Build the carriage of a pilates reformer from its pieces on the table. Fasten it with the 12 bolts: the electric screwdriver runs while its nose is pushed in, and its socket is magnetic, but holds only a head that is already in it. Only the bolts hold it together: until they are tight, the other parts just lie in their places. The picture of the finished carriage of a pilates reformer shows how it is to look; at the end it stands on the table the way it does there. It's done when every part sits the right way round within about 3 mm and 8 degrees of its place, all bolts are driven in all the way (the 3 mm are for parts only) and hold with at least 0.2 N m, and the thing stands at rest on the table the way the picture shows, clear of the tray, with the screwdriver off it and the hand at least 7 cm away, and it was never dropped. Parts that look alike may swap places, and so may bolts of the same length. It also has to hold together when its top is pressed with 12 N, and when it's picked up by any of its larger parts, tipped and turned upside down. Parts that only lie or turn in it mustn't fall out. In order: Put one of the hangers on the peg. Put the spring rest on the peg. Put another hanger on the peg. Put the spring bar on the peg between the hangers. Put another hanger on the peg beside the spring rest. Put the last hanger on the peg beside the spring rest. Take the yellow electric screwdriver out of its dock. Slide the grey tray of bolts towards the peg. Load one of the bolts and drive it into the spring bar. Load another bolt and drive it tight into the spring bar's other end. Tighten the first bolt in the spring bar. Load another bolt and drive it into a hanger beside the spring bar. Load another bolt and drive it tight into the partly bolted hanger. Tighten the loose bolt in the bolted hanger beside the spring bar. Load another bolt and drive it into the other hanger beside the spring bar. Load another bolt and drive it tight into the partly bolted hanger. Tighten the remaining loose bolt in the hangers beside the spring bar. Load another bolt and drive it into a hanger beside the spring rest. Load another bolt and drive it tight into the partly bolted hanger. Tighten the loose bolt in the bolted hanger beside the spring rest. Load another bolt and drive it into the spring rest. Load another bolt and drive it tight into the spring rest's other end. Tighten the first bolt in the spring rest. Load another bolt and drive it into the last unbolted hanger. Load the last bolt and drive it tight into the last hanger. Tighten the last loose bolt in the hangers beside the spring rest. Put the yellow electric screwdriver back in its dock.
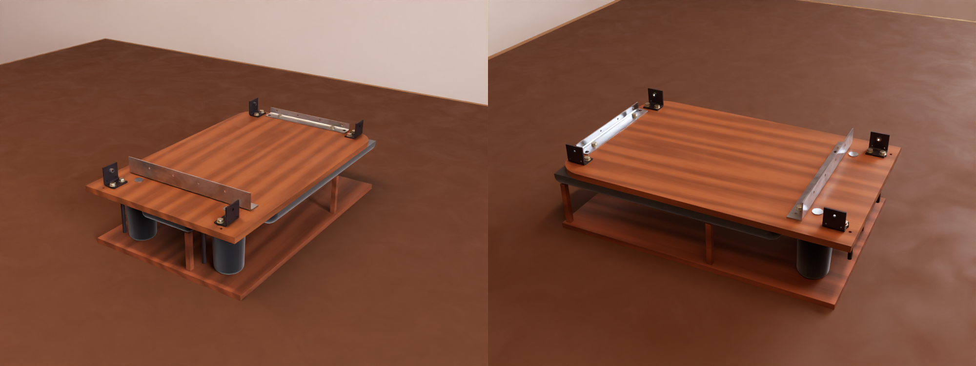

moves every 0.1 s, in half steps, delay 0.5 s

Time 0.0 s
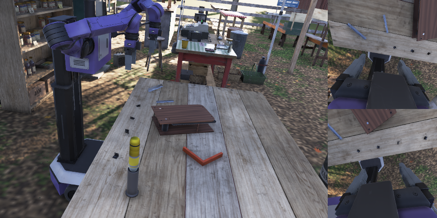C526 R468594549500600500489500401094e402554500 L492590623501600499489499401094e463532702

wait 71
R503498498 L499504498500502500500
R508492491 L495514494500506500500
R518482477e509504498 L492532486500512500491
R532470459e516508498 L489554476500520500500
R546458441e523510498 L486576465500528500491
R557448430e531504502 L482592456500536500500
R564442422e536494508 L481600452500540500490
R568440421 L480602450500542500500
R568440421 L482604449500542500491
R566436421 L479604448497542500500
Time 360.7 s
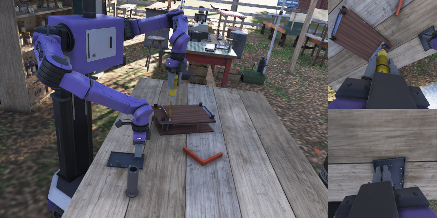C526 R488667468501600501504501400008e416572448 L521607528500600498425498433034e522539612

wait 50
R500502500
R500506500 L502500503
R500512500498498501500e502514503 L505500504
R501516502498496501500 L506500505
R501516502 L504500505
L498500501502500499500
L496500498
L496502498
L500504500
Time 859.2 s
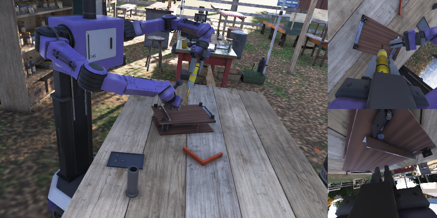C526 R531643545538569562415500552014e441583470 L552600565484594471414472457034e515551652

R420504397467502522500e460434470 L548526474514500489500
R420508397467500522500e467422482 L526532488
R420510397467500522500e476404495 L512530499
R420516397467502522500e484400509 L502524503
R421522394467502522503e490404520 L501512504
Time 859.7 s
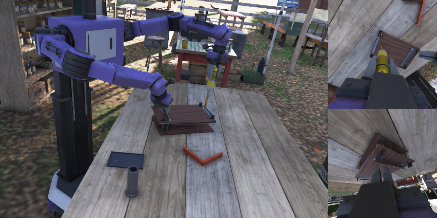C526 R515640524529584545416500554011e433567458 L573601552496600493412494454034e523545623

R420528393470502523500e497410530
R420530393470502523495e504418539
R418534394468502521500e513424548 L500504500
R419538396468502521500e525436556
R419540396468502521500e537450562
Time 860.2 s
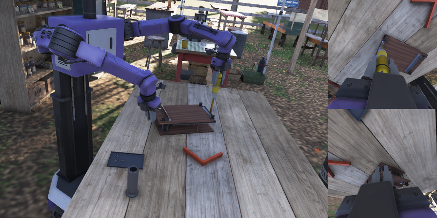C526 R497642502515596523417500555011e425550454 L578607550500600497411499454034e524547613

R422544396468502521500e550464570
R423546398468502521500e559480576
R432548409470502517500
R446548425475502514500
R466546451484500509500
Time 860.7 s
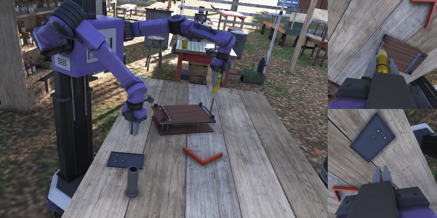C526 R479650479500600501418499557009e426532461 L578607550500600498411499454034e524548613

R482542476e533530520
R494530492
hold
hold
R500500500
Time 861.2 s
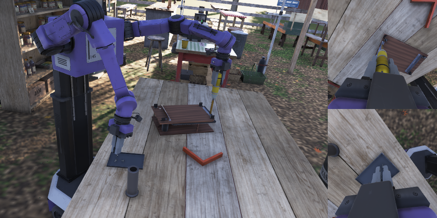C526 R464660459486597480419500558009e437529475 L578607550500600497411499454034e524547613

hold
hold
hold
hold
hold
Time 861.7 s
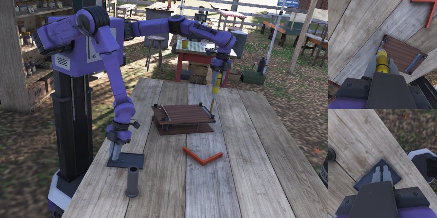C526 R463665458485596478419500558009e441534477 L578607550500600497411499454034e524547613

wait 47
R500506500 L500502500
R500512500 L500500497
R500518500500498500500
R502518499 L501502494
L502504499
R500506500 L501504502
L500506503
L500508503
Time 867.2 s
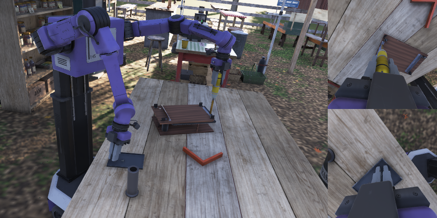C526 R463666457485596478419500558009e442534477 L578607550500600498411499454034e524547613

hold
hold
L500506500
hold
hold
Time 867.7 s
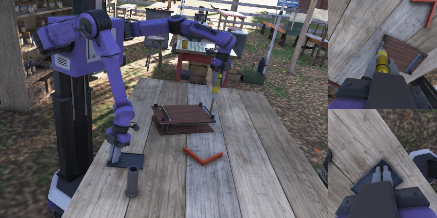C526 R463668457485597478418500557009e443536477 L578607550500600498411499454034e524548613

hold
hold
hold
hold
hold
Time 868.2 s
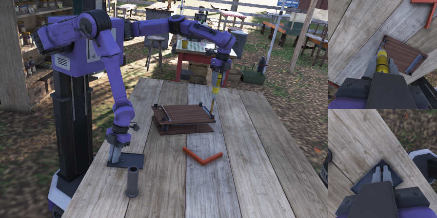C526 R463668457485597478418500557009e443536477 L578607549501600497411499454034e524547613

hold
L498498501
R500500500 L498494501
L498492501
L500490503
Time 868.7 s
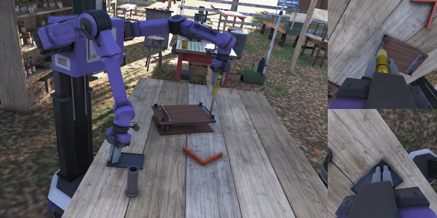C526 R463669457485597478418500557009e443536477 L578608550500600497411499454034e524548613

L500490503
L500492507
hold
hold
L501498504
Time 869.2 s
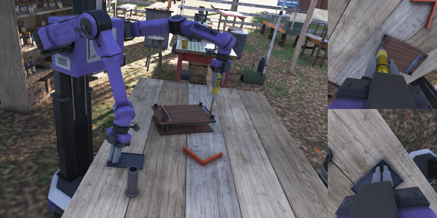C526 R463669457485596478418500557009e443536477 L578608550500600497411499454034e524548613

hold
hold
hold
hold
hold
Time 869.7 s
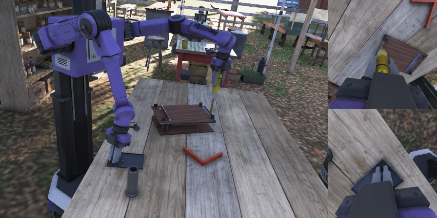C526 R463669457485597478418500557009e443536477 L579607550500600496411498454034e524547614

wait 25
L498500501
L500504500
L499506498
L500506500
hold
hold
hold
hold
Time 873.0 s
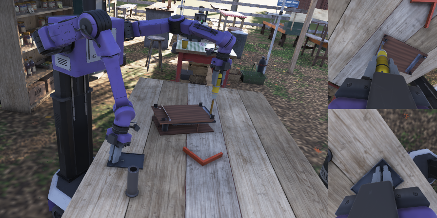C526 R463669457485597478418500557009e443536477 L579607550500600496411498454034e524548614

hold
hold
hold
hold
hold
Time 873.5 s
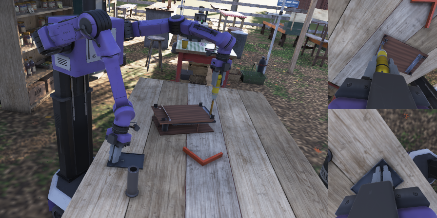C526 R463669457485597478418500557009e443536477 L579608550500600497411498454034e524548614

hold
hold
hold
hold
hold
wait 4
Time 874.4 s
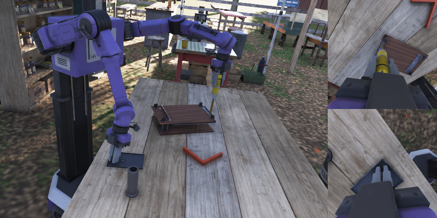C526 R463669457485597478418500557009e443536477 L579608550500600496411498454034e524548614

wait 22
R500500500
R500504500
R500508500
R498510501
R498510501
R498508501
R500500500 L500498500500500500500
hold
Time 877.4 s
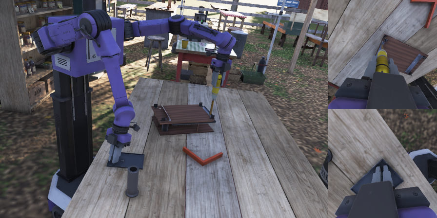C526 R463669457485597478418500557009e443537477 L579608550500600496411498454034e524548614

hold
hold
hold
hold
hold
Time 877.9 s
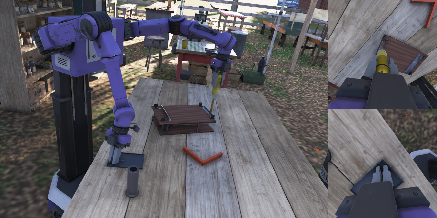C526 R463670457485596478418501557009e444537478 L579608550500600496411498454034e524548614

hold
R498500501 L500498503
L500500503
L501500504
L501500504
L500502503
L500506500
L500510500
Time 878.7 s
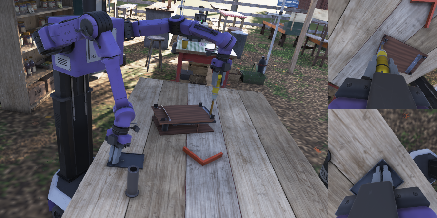C526 R463670457485597478418500557009e444537478 L579608550499600496411498454034e524548614

L500512497
hold
L502510499
hold
L501508502
